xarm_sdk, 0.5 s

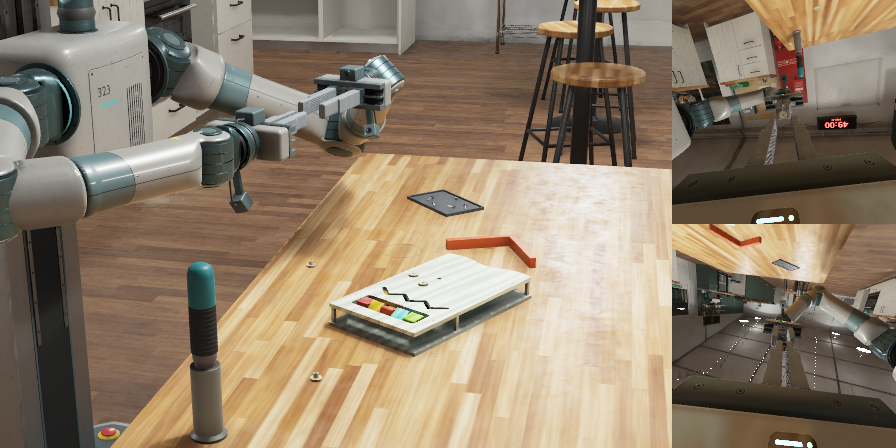R 482 -62 308, 12 99 -1, -99 12 0, 7. L 491 -1 313, -13 -99 0, 99 -13 0, 28. Base. Camera 1136 -1682 720, -32 89 -32, 94 34 -1
right.set_servo_cartesian([482.2, -62.4, 307.5, -160.1, 89.4, -76.8])
right.set_gripper_position(44)
left.set_servo_cartesian([491.0, -0.6, 312.8, 168.8, 89.8, 71.6])
left.set_gripper_position(184)
base.move(0.0, 0.0, 0.0)

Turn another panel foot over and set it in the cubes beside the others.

right.set_servo_cartesian([482.7, -45.6, 308.5, 79.7, 90.0, -197.3])
right.set_gripper_position(0)
left.set_servo_cartesian([489.4, -2.2, 312.6, 95.5, 89.9, -1.9])
base.move(-0.2, 0.0, 0.0)
